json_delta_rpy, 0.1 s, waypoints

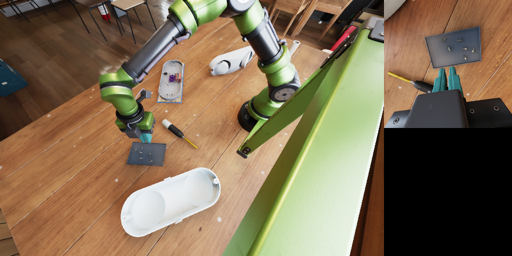R 267 414 103, -6 7 -100, 80 60 -1, 8. Camera 21 451 527, 30 -36 -88, -77 -64 0

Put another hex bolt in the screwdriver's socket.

{"arm": {"position": {"x": -6.4, "y": 18.9, "z": -24.6}, "rotation": {"roll": 9.0, "pitch": 6.5, "yaw": 20.6}, "grip": 0.10}}
